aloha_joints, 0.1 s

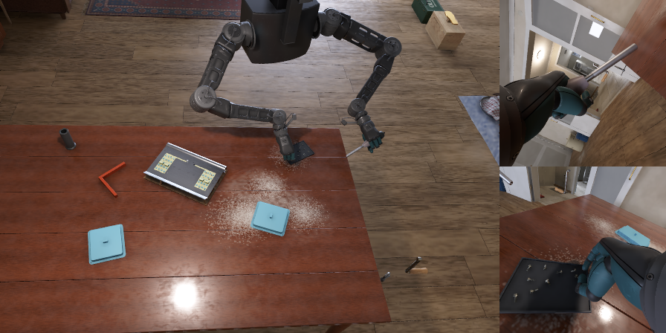R joints 63 44 -100 117 17 -63 108, 464 -76 18, 4 27 -96, 99 -14 0, 3, tips 18 34 106, 18 60 108, 6 44 74, -10 41 66. L joints 67 59 -97 110 -14 -59 74, 618 279 119, 57 37 -73, -82 31 -49, 0, tips 36 -63 103, 20 -35 71, 6 -34 71, -9 -30 65. Torso joints 399. Base. Camera 1391 -763 1419, -53 27 -80, 35 93 8
[1.169, 1.021, -1.700, 1.924, -0.244, -1.032, 1.300, 0.00, 0.036, -0.063, 0.103, 0.020, -0.035, 0.071, 0.006, -0.034, 0.071, -0.009, -0.030, 0.065, 1.099, 0.772, -1.752, 2.044, 0.297, -1.104, 1.888, 0.03, 0.018, 0.034, 0.106, 0.018, 0.060, 0.108, 0.006, 0.044, 0.074, -0.010, 0.041, 0.066, 0.399, 0.000, 0.000, 0.000]

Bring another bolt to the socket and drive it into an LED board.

[1.171, 1.022, -1.699, 1.925, -0.238, -1.031, 1.298, 0.00, 0.035, -0.064, 0.102, 0.021, -0.045, 0.058, 0.005, -0.047, 0.058, -0.010, -0.043, 0.052, 1.101, 0.774, -1.750, 2.048, 0.301, -1.106, 1.886, 0.04, 0.018, 0.034, 0.106, 0.018, 0.060, 0.107, 0.006, 0.044, 0.073, -0.010, 0.041, 0.066, 0.399, 0.000, 0.000, 0.000]
